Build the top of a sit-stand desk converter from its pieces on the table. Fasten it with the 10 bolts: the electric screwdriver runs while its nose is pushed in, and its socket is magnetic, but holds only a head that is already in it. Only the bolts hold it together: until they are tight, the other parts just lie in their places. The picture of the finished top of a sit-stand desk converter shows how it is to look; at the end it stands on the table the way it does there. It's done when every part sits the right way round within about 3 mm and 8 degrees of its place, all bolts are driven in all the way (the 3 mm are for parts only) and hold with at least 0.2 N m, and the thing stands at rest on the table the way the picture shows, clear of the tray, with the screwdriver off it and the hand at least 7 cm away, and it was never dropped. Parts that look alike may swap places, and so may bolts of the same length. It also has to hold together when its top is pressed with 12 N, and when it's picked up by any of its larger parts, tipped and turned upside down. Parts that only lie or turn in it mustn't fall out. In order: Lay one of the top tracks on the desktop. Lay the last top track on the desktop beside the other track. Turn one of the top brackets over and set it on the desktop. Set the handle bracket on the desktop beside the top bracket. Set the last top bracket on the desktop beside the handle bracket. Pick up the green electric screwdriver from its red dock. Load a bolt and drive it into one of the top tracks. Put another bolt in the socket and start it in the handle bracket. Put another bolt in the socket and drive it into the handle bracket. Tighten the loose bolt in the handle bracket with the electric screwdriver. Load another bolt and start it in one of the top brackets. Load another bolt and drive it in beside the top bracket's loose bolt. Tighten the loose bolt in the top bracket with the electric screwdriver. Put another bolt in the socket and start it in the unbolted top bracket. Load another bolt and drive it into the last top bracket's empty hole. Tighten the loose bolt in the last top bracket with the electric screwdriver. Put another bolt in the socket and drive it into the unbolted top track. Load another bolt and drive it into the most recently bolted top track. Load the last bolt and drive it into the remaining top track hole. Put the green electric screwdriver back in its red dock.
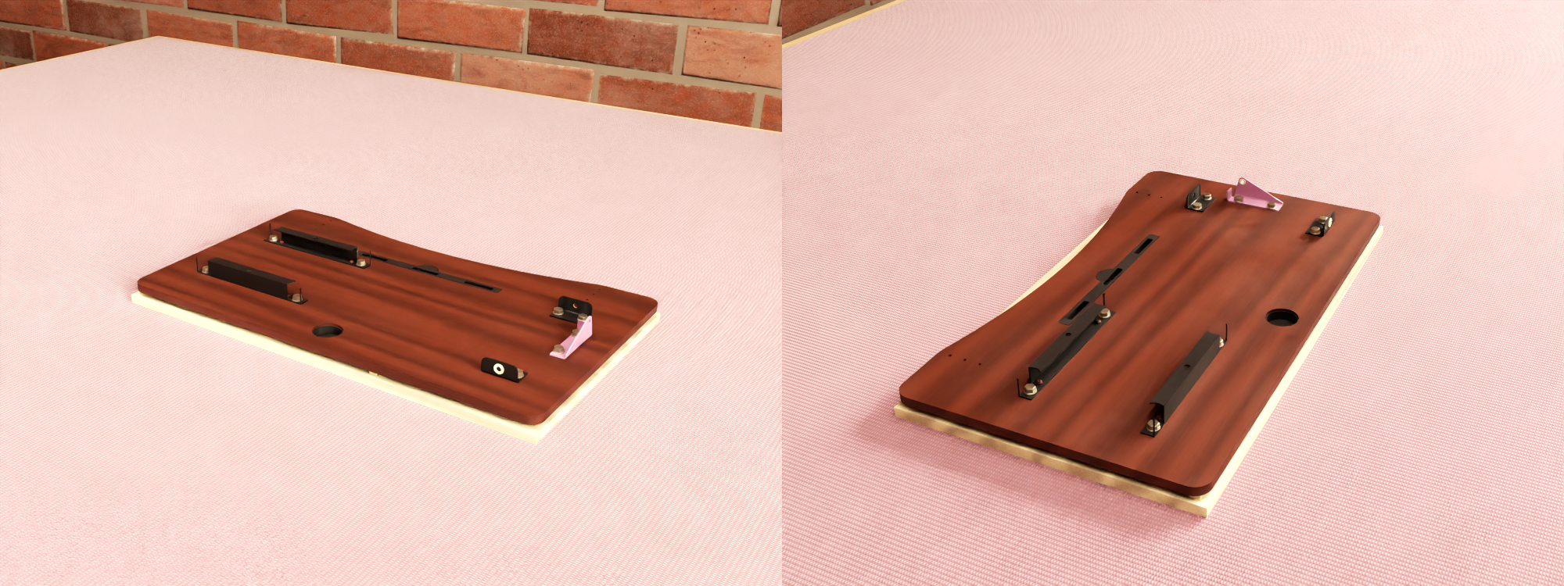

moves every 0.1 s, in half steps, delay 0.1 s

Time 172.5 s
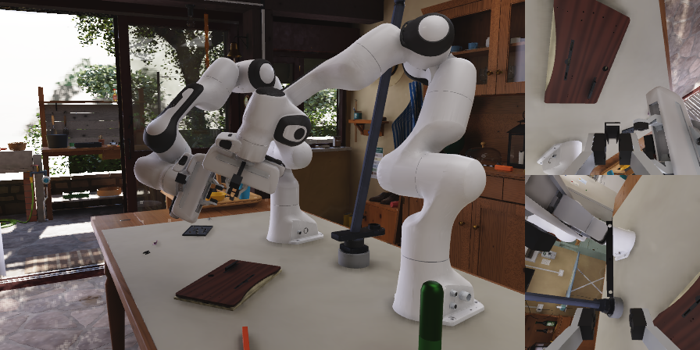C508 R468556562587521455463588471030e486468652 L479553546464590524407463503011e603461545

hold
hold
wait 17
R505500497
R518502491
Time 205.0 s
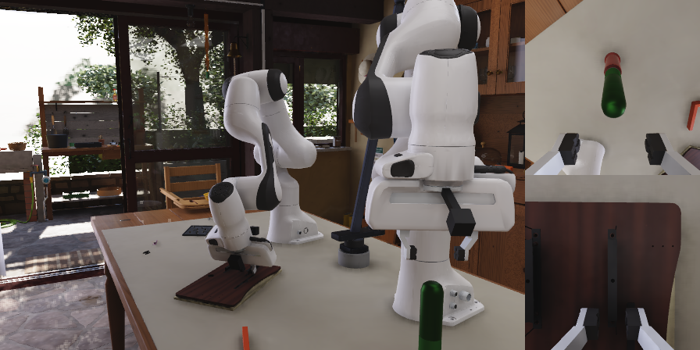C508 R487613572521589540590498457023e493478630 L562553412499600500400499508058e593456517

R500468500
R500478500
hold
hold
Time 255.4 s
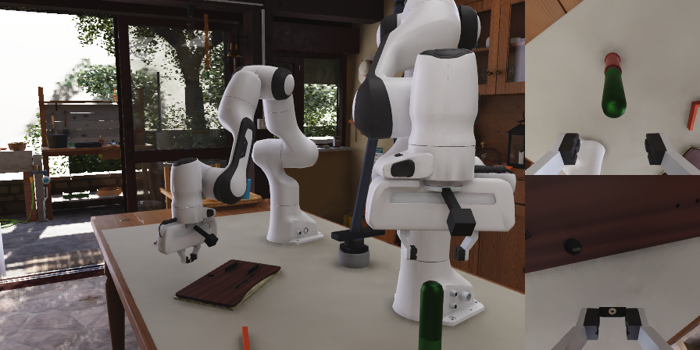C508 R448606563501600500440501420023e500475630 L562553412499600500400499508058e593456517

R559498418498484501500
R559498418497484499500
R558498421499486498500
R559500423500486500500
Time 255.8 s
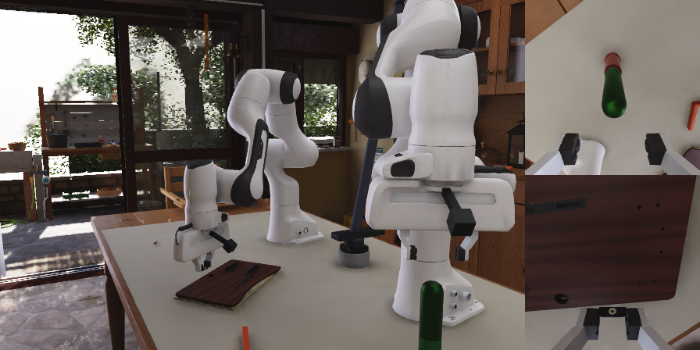C508 R461605546502600500450501414023e504479624 L562553412499600500400499508058e593456517

R554506426500486500500
R549516432497486499500
R530532459
R512538482
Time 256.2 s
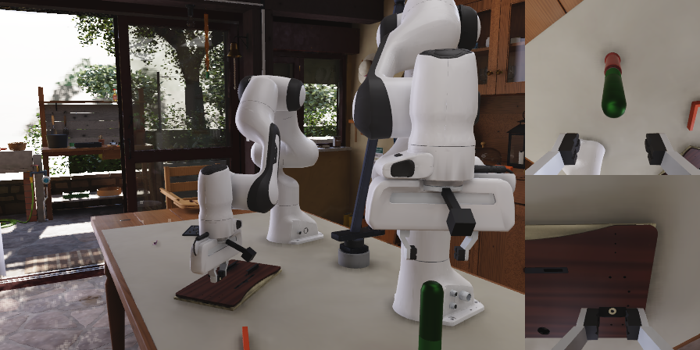C508 R471609533502600500458500409023e506485618 L562553412499600500400499508058e593456517

R499528498500500500500
hold
R498500501
hold
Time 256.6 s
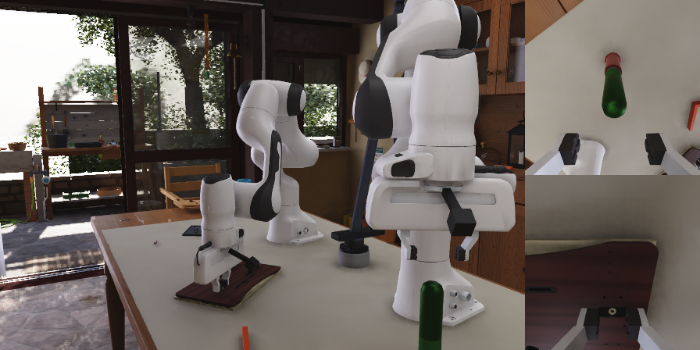C508 R471612532502600500458501409023e506488616 L562553412499600500400499508058e593456517

hold
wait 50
R502504499
R503510498498498501500
R503516498
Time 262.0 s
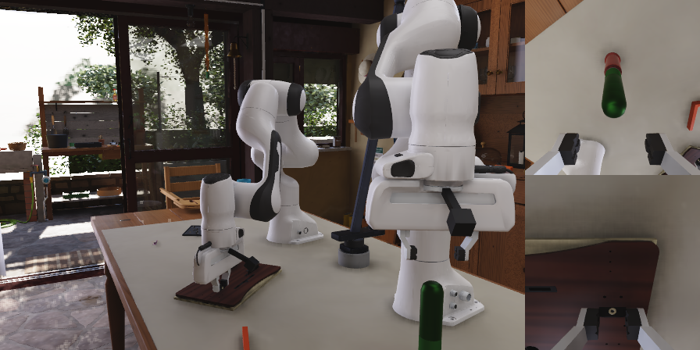C508 R472613532502600499458500409023e506488615 L562553412499600500400499508058e593456517

R500516500
R498512501
hold
hold
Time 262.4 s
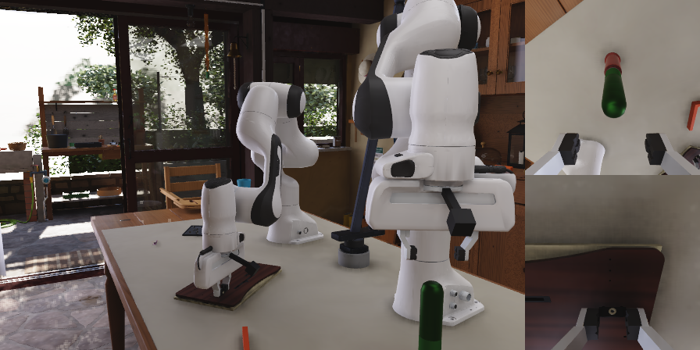C508 R472616532501600499458500409023e506490614 L562553412499600500400499508058e593456517

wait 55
R502502499
hold
R502504499
R500504500
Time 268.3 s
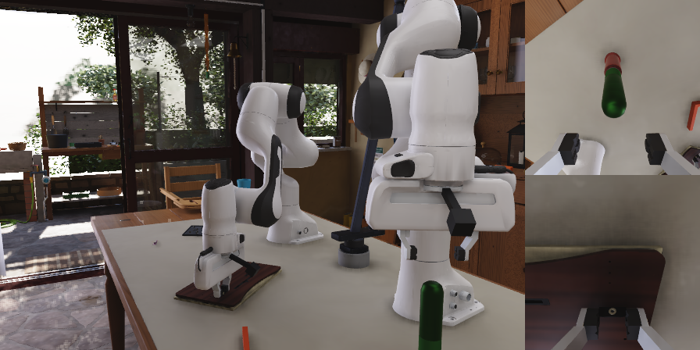C508 R472616532501600499458500409023e506490614 L562553412499600500400499508058e593456517

R500504500
hold
hold
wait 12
R500502500
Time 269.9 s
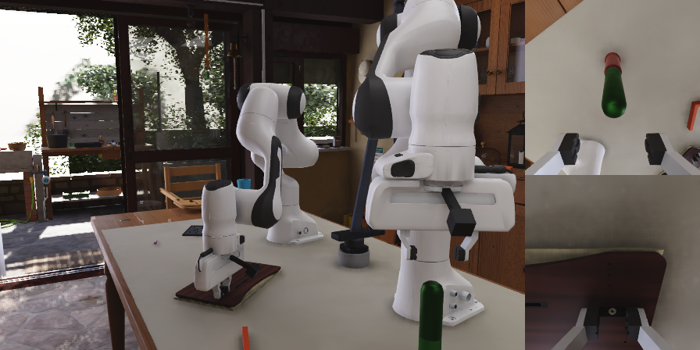C508 R472617532501600499458500409023e506490614 L562553412499600500400499508058e593456517

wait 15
R500500500
R500498500
hold
R498498501
R498502501
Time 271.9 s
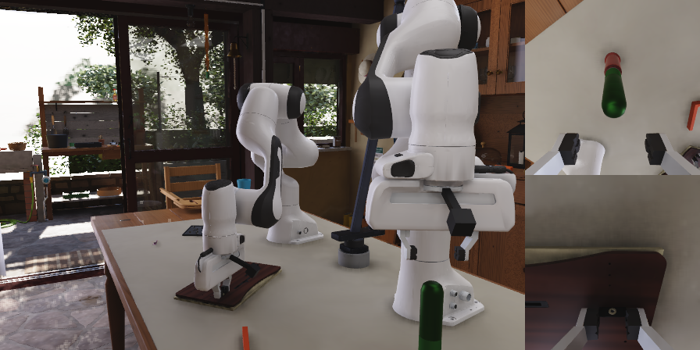C508 R472616532501600499458500409023e506490614 L562553412499600500400499508058e593456517

hold
hold
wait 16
R500502500500500500515
hold
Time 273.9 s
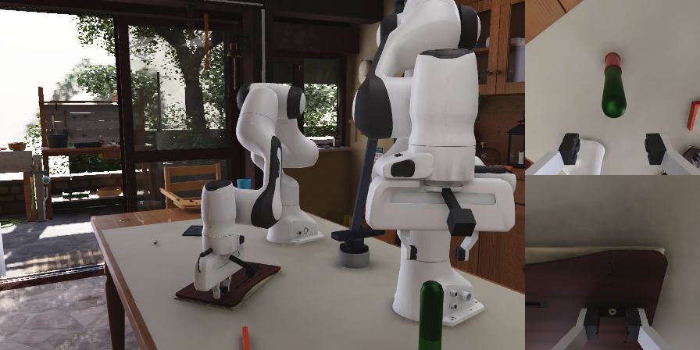C508 R472617532501600499458500409023e506490614 L562553412499600500400499508058e593456517

hold
hold
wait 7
R500496500
R500484500
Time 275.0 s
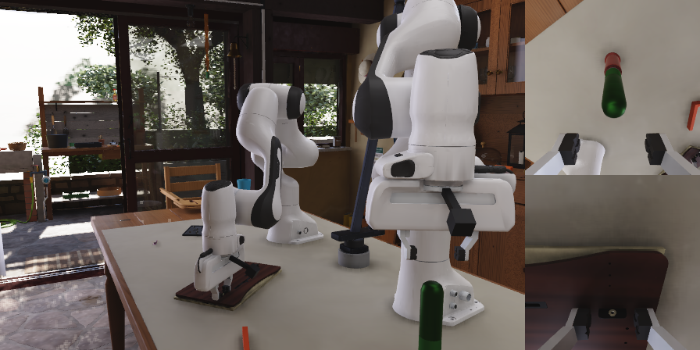C508 R472617532501600499458500409038e506490614 L562553412499600500400499508058e593456517

R500470500
R500464500
R500468500
R500480500
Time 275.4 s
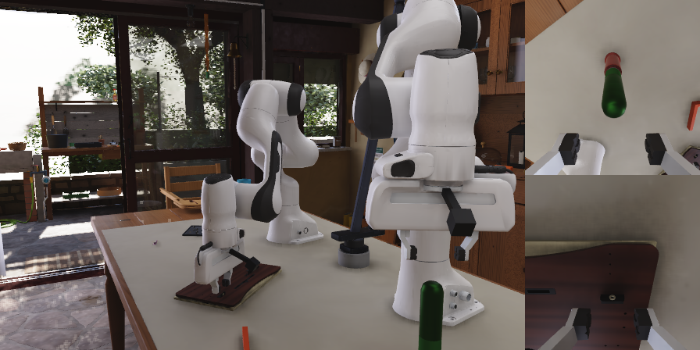C508 R472612532501600499458499409038e506487616 L562553412499600500400499508058e593456517

hold
hold
hold
hold
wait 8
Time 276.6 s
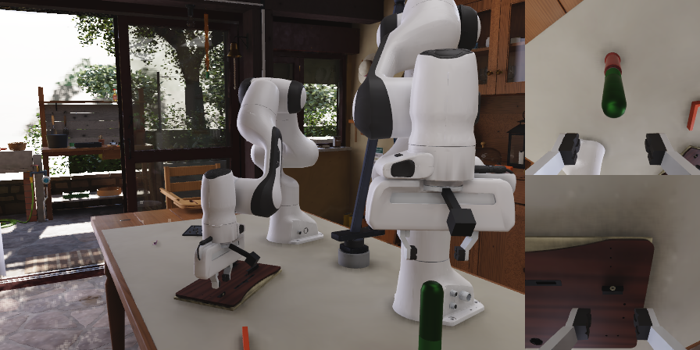C508 R472609532501600499458500409038e506486617 L562553412499600500400499508058e593456517

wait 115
R500496500
R494478506
R488462518501498497515
R469468544502494492500
R454490571501492487500
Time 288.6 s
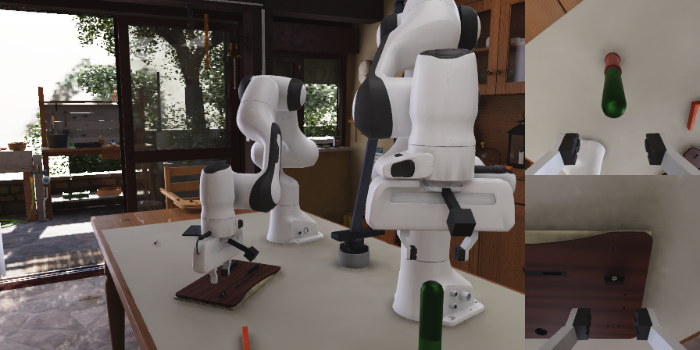C508 R470604535503600499460500409040e505481622 L562553412499600500400499508058e593456517

R445502587502490484500
R446504588501490483500
R445504587501490483500
R442504586501490483500
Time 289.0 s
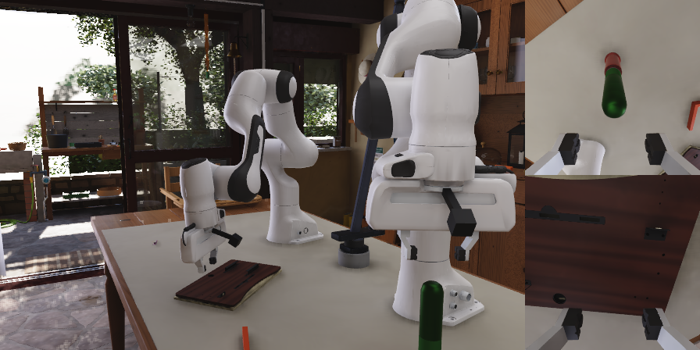C508 R460604550512599500466504406053e499477628 L562553412499600500400499508058e593456517

R444502585501490483500
R445502587502492484500
R446502586502492484500
R446500586499492484500
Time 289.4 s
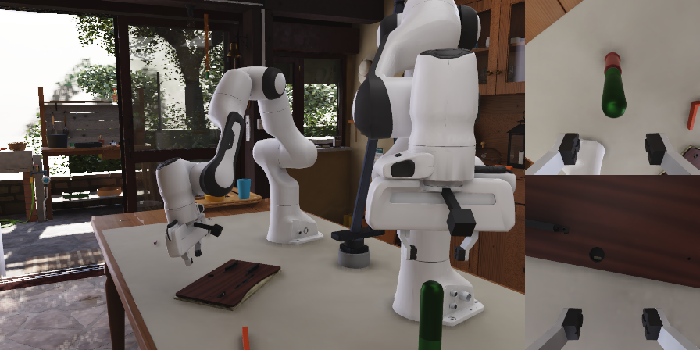C508 R446605571525597502475508403053e490475636 L562553412499600500400499508058e593456517

R445500587499492484500
R445502587499492484500
R444504585499490484500
R444502585499490484500
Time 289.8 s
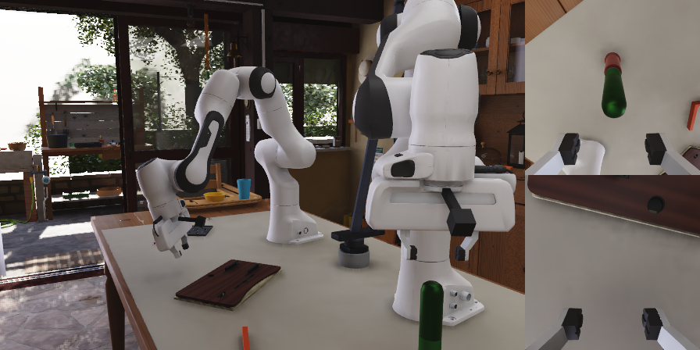C508 R436605588535594503482509402053e485475640 L562553412499600500400499508058e593456517

R445500587499492484500
R445498587499492484500
R446500586499492484500
R445500587497492485500
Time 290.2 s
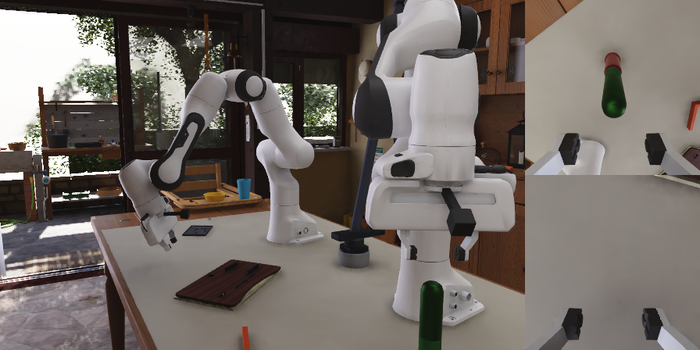C508 R424605606545589505491510401053e477477645 L562553412499600500400499508058e593456517

R445500587497492485500e463524513
R445502587497492485500
R445502584496492483500
R445504587498494482500
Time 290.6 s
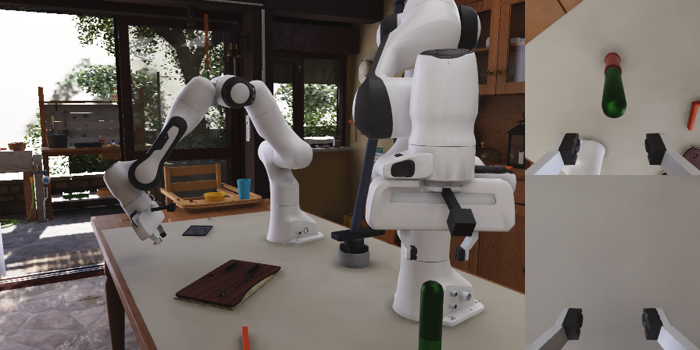C508 R412605625555584506499508400053e469481648 L562553412499600500400499508058e593456517

R445504584496492483500
R445506587496492483500
R443508588496494483500
R445510584496494483500
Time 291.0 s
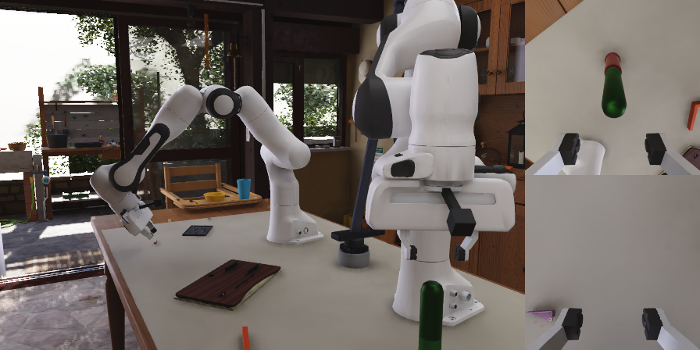C508 R398606646565575507506504400053e455493654 L562553412499600500400499508058e593456517

R449512582496494486500
R457514576496494486500
R483520554498496489500
R509526528
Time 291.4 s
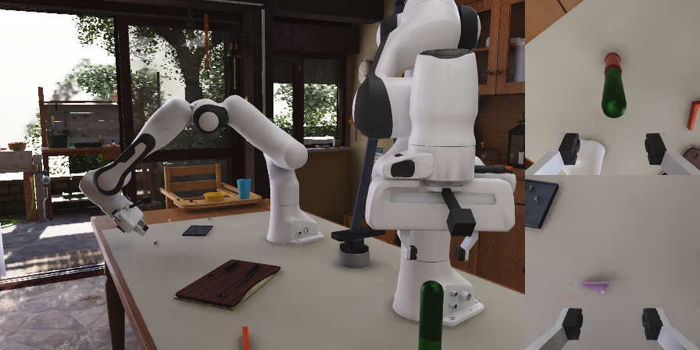C508 R388608663573568508511500401053e447505660 L562553412499600500400499508058e593456517

R514520507501498497500
hold
hold
R499498498501500502500
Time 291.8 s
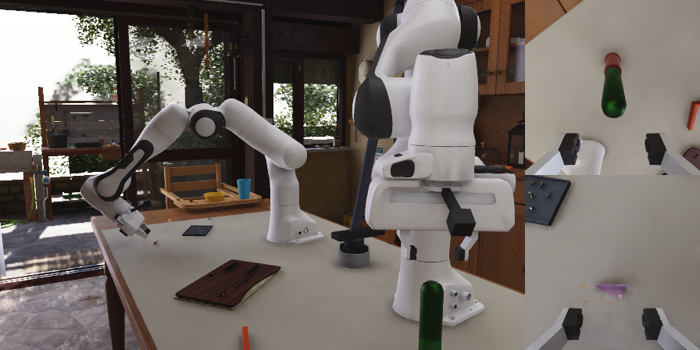C508 R390611665574567509512500401053e446505660 L562553412499600500400499508058e593456517

hold
hold
hold
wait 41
R506504501
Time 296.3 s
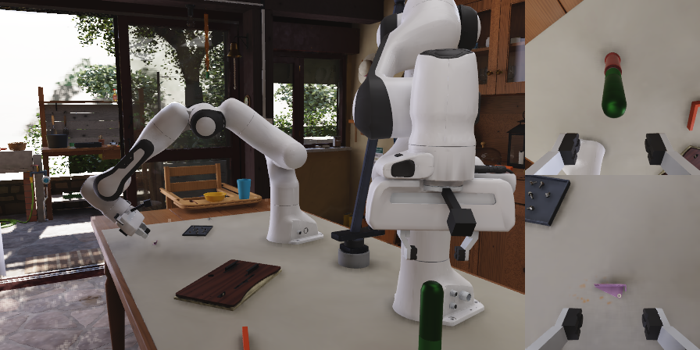C508 R390611665574567509512500401053e446505660 L562553412499600500400499508058e593456517

R517512503
R528520506500502500500
R528520506
R525518505
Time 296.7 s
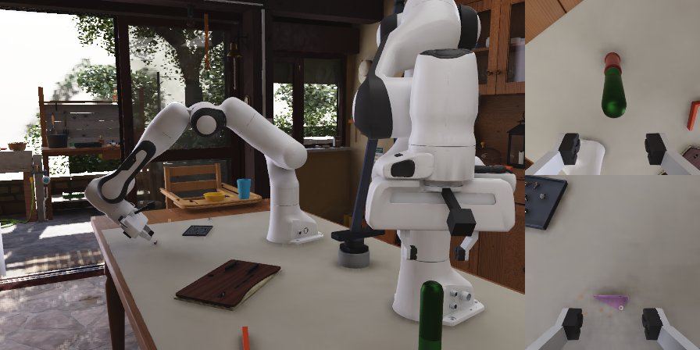C508 R394614666574567508511500401053e447504660 L562553412499600500400499508058e593456517

R518514502
R511510502
R507506500
R507506500
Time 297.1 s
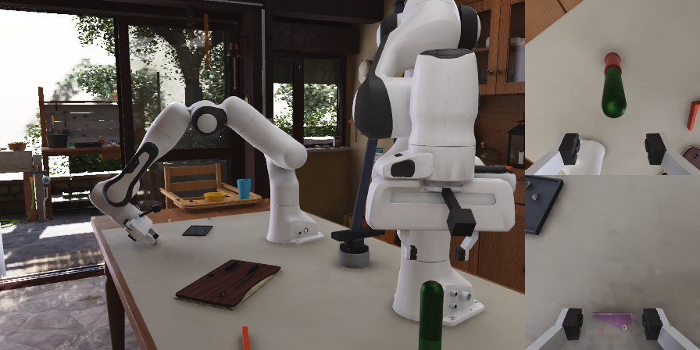C508 R398617666574567508511500401053e448503660 L562553412499600500400499508058e593456517

R504506499
R501506502
hold
R501504502500502500500
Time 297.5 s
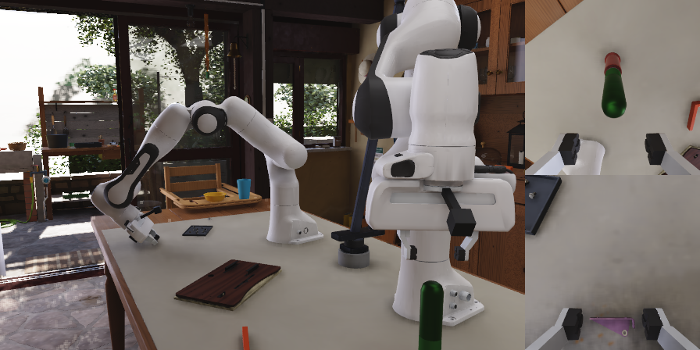C508 R398618666574567508511500401053e448503660 L562553412499600500400499508058e593456517

R500504500
R500506500
hold
R500506500
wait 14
R500504500
R500500500
R500498500
hold
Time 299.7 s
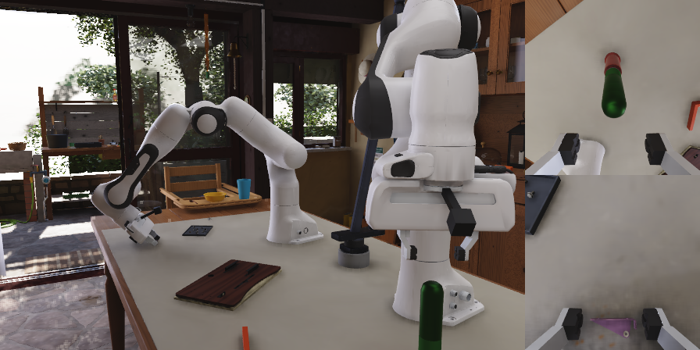C508 R398619667574567508510500401053e448503660 L562553412499600500400499508058e593456517

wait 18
R500500500500500500497
hold
hold
R500500500500500500497
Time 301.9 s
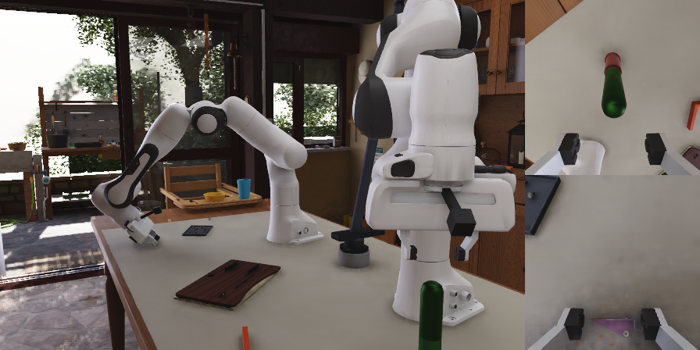C508 R398619667574567508510500401050e448503660 L562553412499600500400499508058e593456517

hold
R500500500500500500497
hold
R500500500500500500497
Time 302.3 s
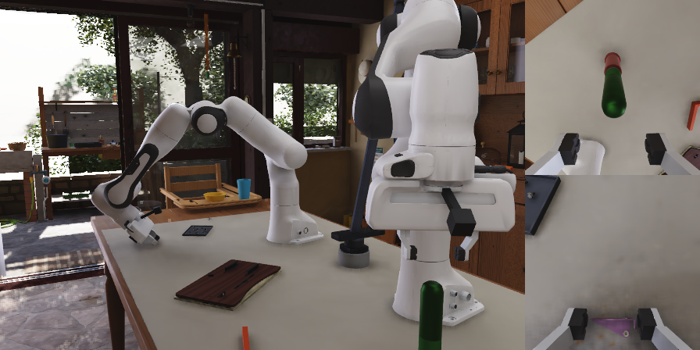C508 R398619667574567508510500401044e448503660 L562553412499600500400499508058e593456517

hold
R500500500500500500497
hold
R500500500500500500497
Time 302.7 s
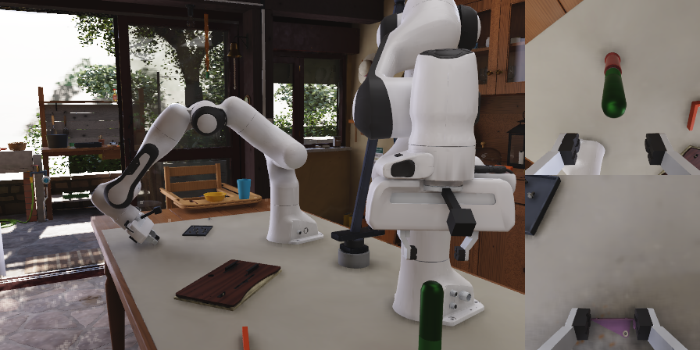C508 R398619667574567508510500401038e448503660 L562553412499600500400499508058e593456517

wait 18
R500498500497498502500
R500494500494494506500
R500492500491490508500
R500496500486484514500
R499498503483480518500
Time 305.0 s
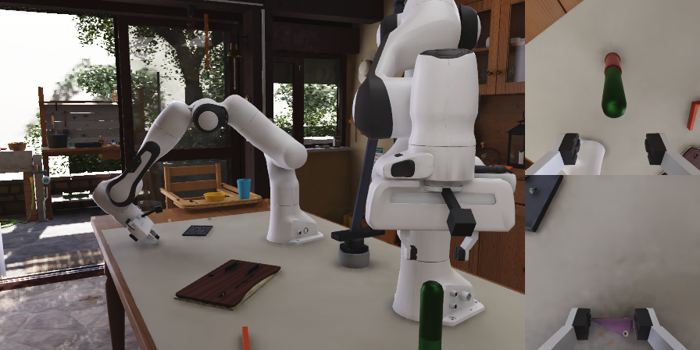C508 R398618666571570508514496401038e449500660 L562553412499600500400499508058e593456517

R497498502483478521500
R498498501483478521500
R498498501483476521500
R498498501484476520500
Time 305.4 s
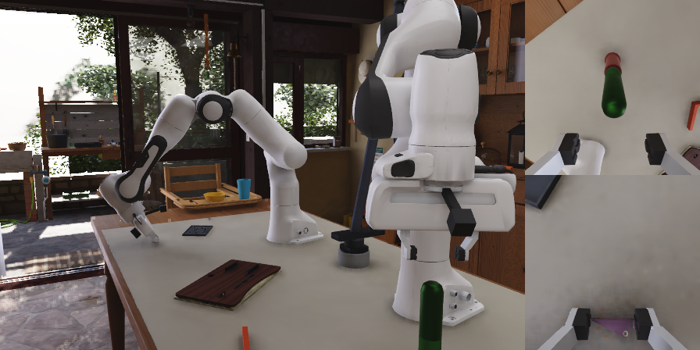C508 R398617667558581508534486407038e454491662 L562553412499600500400499508058e593456517

R498500501484476520500
R499500503484476520500
R499498503484476520500
R498498501483476518500
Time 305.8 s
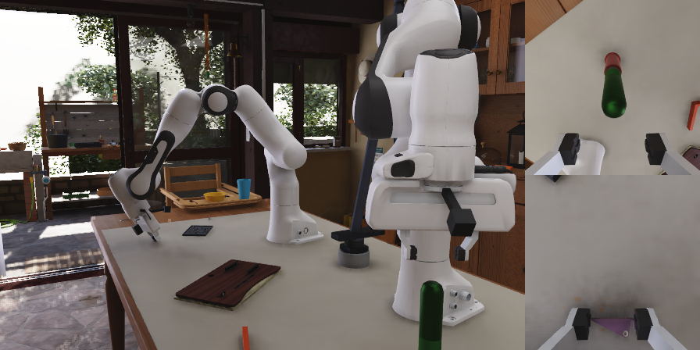C508 R397617668545589508551482416038e458486664 L562553412499600500400499508058e593456517

R498500501483476518500
R498502501484476520500
R498502501484476520500
R498500501484476520500
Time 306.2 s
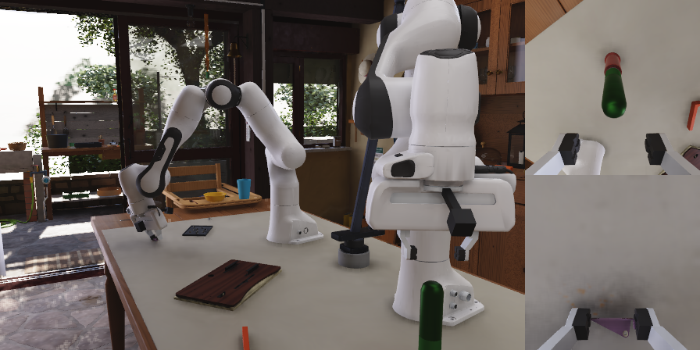C508 R397617668531595504568481429038e461481667 L562553412499600500400499508058e593456517

R498502501482476519500
R497502499482476519500
R498504501484476520500
R500504500484476520500
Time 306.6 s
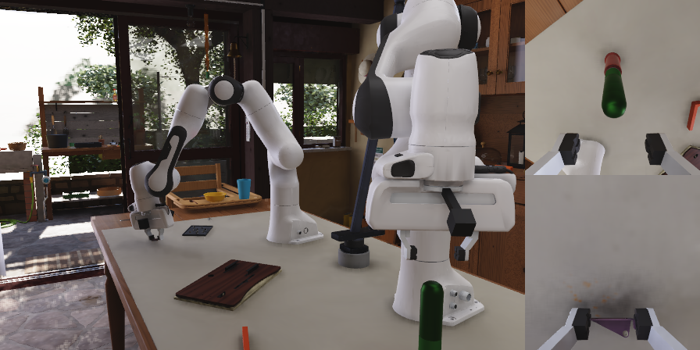C508 R396618668516599496584484448038e463478672 L562553412499600500400499508058e593456517

R500504500484476520500
R498504501484478520500e502498528
R497502499485478522500
R498504501489480519500
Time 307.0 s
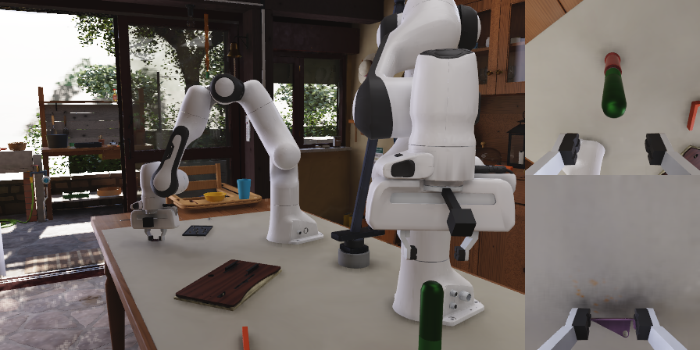C508 R396619668504599488593492464038e464478677 L562553412499600500400499508058e593456517

R500504500493484514500
R500504500494490509500
R500504500
R500506500
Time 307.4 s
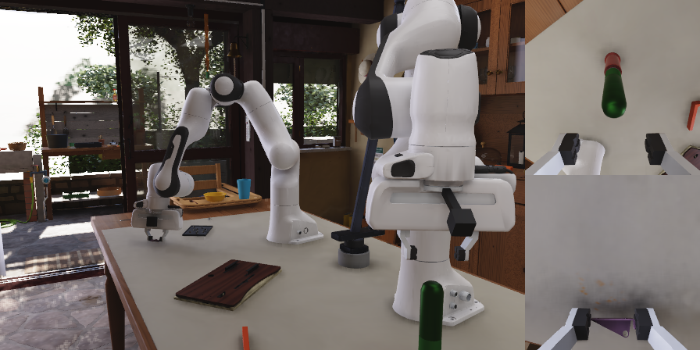C508 R396619668494598481597501476038e463478683 L562553412499600500400499508058e593456517

hold
hold
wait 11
R500500500500500500517
hold
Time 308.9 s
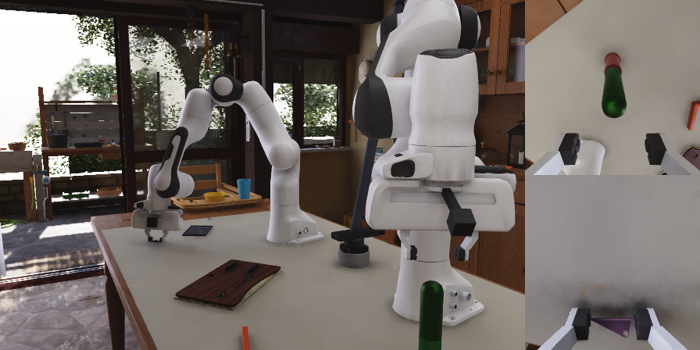C508 R396620668494598481597501476038e463479683 L562553412499600500400499508058e593456517

hold
hold
hold
hold
